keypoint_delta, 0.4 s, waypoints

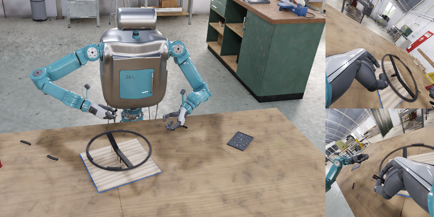R -194 913 1435, 74 39 55, 54 17 -83, 0, tips 18 37 106, 19 58 107, 7 45 63. L 50 933 1381, -94 28 -20, -27 -24 93, 13, tips 18 -27 107, 17 -66 108, 6 -44 74. Base. Camera 1093, 3 52 85, 100 -5 0

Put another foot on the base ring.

R549507490535452477529458475t501505498i501495498m500500500 L480534505496435480492440491t500500500i500500500m500500499
